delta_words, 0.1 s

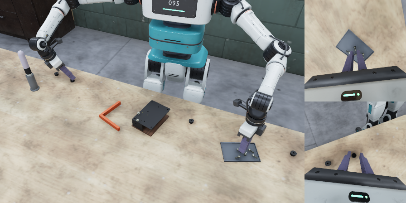R -448 876 1142, 34 90 25, 59 0 -80, 36. L 369 878 655, 0 100 0, 67 0 74, 14. Base. Camera 918, 0 68 73, 100 1 0

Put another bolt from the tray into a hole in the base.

L left 15 down 8 away 15 tipaway 0 B500500500
